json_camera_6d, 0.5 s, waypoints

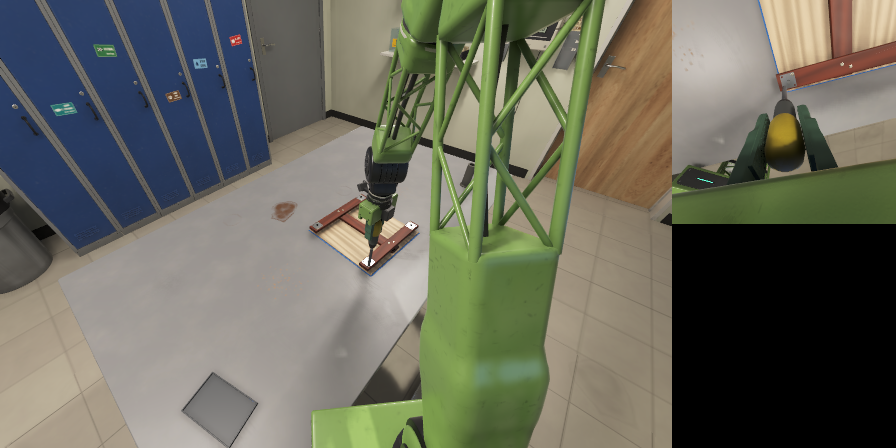R 112 33 814, -3 73 69, 71 -47 52, 34. Base. Head -5 42. Camera 748, 0 -74 -67
{"arm": {"position": [0.112, 0.033, 0.814], "rotation": [-0.703, -0.505, 0.501, 0.711, -0.468, 0.525], "gripper": 0.034}, "base": [0.000, 0.000, 0.000], "head": [-0.089, 0.733]}

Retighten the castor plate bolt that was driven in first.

{"arm": {"position": [0.117, 0.013, 0.803], "rotation": [-0.702, -0.505, 0.502, 0.711, -0.469, 0.523], "gripper": 0.022}, "base": [0.000, 0.000, 0.000], "head": [-0.086, 0.734]}
